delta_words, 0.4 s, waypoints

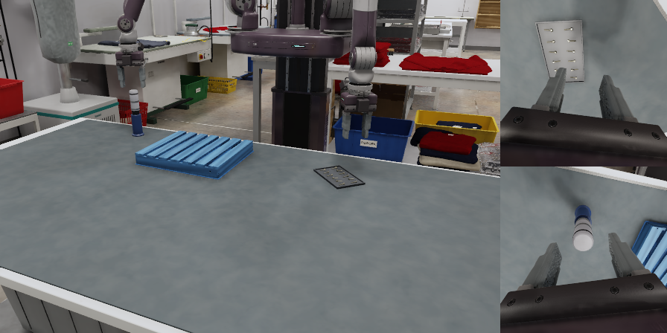R -454 326 1633, 1 100 0, 100 -1 -6, 70. L 317 396 1220, 0 100 -1, 99 0 11, 50. Base. Camera 532, 0 38 92, 100 0 0

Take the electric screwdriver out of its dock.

R left 1 down 70 L right 0
